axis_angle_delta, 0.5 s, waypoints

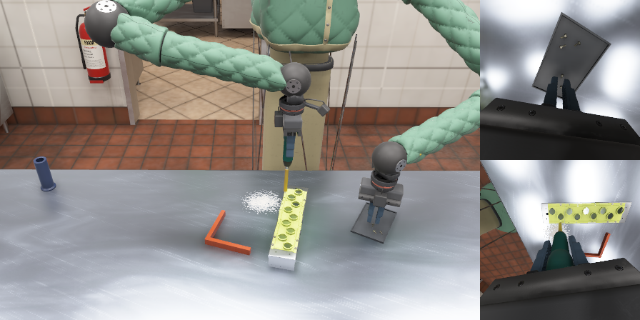R 586 -98 217, 1 0 -100, 100 0 1, 34. L 674 149 37, 0 -3 -100, 29 96 -2, 11. Base. Camera 1617 -223 877, -83 -1 -56, -1 100 0

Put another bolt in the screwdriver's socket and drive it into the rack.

right position: 0.0 0.0 0.1; gripper: 0.0
left position: 0.0 0.2 -0.5; rotation: 0.31 0.02 -0.95 3.2; gripper: 1.1
base: 0.0 0.0 0.0
